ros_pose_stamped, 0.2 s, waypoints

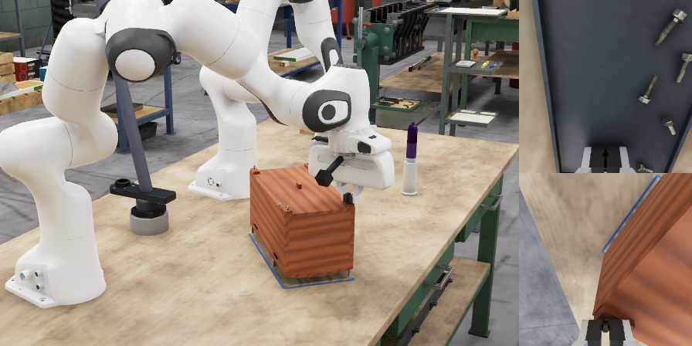R 568 -26 195, 5 -1 -100, -98 21 -6, 6. L 233 759 17, 0 0 -100, -89 -46 0, 2. Camera 1131 -1455 757, -46 83 -32, 88 48 -1
right_pose: {position: {x: 0.5681, y: -0.0265, z: 0.1945}, orientation: {x: -0.628, y: 0.778, z: -0.022, w: 0.017}}
right_gripper: {position: 0.0062}
left_pose: {position: {x: 0.2334, y: 0.7585, z: 0.0167}, orientation: {x: 0.856, y: -0.518, z: -0.002, w: 0.002}}
left_gripper: {position: 0.0019}

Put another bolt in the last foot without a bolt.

right_pose: {position: {x: 0.5682, y: -0.0265, z: 0.1936}, orientation: {x: -0.594, y: 0.804, z: -0.022, w: 0.016}}
right_gripper: {position: 0.0000}
left_pose: {position: {x: 0.2334, y: 0.7585, z: 0.0187}, orientation: {x: 0.856, y: -0.518, z: -0.002, w: 0.002}}
left_gripper: {position: 0.0001}
